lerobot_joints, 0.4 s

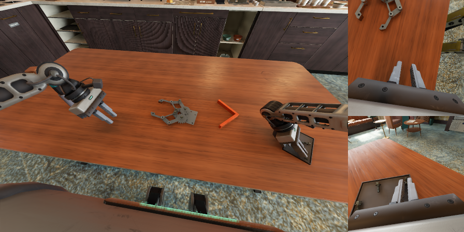R joints 80 46 -123 74 -105 106 155, 353 -473 784, -55 -67 -50, -81 57 12, 10. L joints 24 77 -31 112 -81 77 -64, 360 302 863, 0 -43 -90, -100 0 0, 24. Torso joints 372. Base. Head 8 52. Camera 114 10 1238, 61 8 -79, 14 -99 0
{"right_j1.pos": 79.7, "right_j2.pos": 45.5, "right_j3.pos": -123.1, "right_j4.pos": 73.9, "right_j5.pos": -105.4, "right_j6.pos": 106.2, "right_j7.pos": 154.9, "right_grip.pos": 9, "left_j1.pos": 24.3, "left_j2.pos": 77.1, "left_j3.pos": -31.1, "left_j4.pos": 112.2, "left_j5.pos": -80.7, "left_j6.pos": 77.2, "left_j7.pos": -64.4, "left_grip.pos": 22, "t1.pos": 372.2, "forward.pos": 0.0, "left.pos": 0.0, "turn_left.pos": 0.0, "pan.pos": 7.9, "tilt.pos": 52.0}

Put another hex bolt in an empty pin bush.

{"right_j1.pos": 82.5, "right_j2.pos": 46.2, "right_j3.pos": -124.7, "right_j4.pos": 76.0, "right_j5.pos": -104.2, "right_j6.pos": 107.0, "right_j7.pos": 155.2, "right_grip.pos": 0, "left_j1.pos": 24.2, "left_j2.pos": 77.1, "left_j3.pos": -31.1, "left_j4.pos": 112.2, "left_j5.pos": -80.7, "left_j6.pos": 77.1, "left_j7.pos": -64.4, "left_grip.pos": 22, "t1.pos": 372.7, "forward.pos": -0.1, "left.pos": 0.0, "turn_left.pos": 0.0, "pan.pos": 7.9, "tilt.pos": 52.0}
